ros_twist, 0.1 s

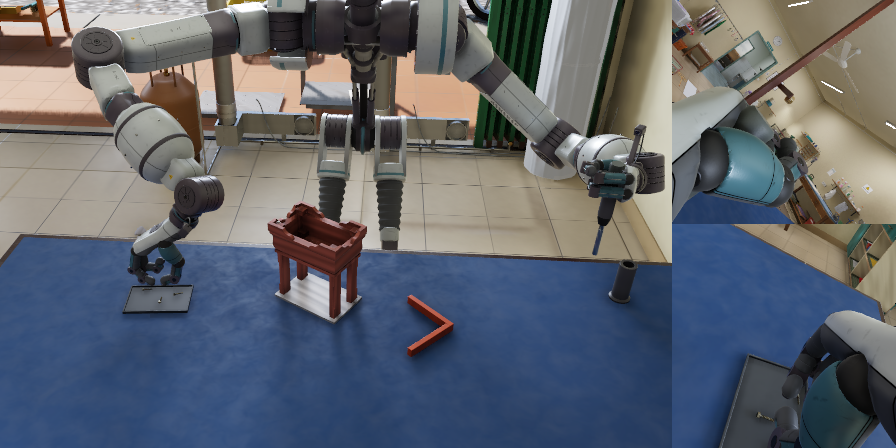R 645 -434 806, 11 3 -99, -8 -100 -4, 2, tips 24 42 133, 27 75 136, 9 54 93. L 608 458 1105, 17 -98 8, -97 -18 -17, 0, tips 46 -80 126, 30 -52 80, 8 -50 80. Base. Camera 1868 71 1803, -83 -7 -55, -8 100 0

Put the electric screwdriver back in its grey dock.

right_twist: {linear: {x: 0.000, y: 0.000, z: 0.000}, angular: {x: 0.00, y: 0.00, z: 0.00}}
right_gripper: {position: 0.002}
right_thumb: {thumb_x: 0.000, thumb_y: 0.000, thumb_z: 0.000}
right_index: {index_x: 0.000, index_y: 0.000, index_z: 0.000}
right_middle: {middle_x: 0.000, middle_y: 0.000, middle_z: 0.000}
left_twist: {linear: {x: -0.046, y: 0.147, z: 0.000}, angular: {x: 0.04, y: 0.02, z: 0.08}}
left_gripper: {position: 0.000}
left_thumb: {thumb_x: 0.000, thumb_y: 0.000, thumb_z: 0.000}
left_index: {index_x: 0.005, index_y: -0.001, index_z: 0.009}
left_middle: {middle_x: 0.000, middle_y: 0.000, middle_z: 0.000}
cmd_vel: {linear: {x: 0.000, y: 0.000}, angular: {z: 0.00}}
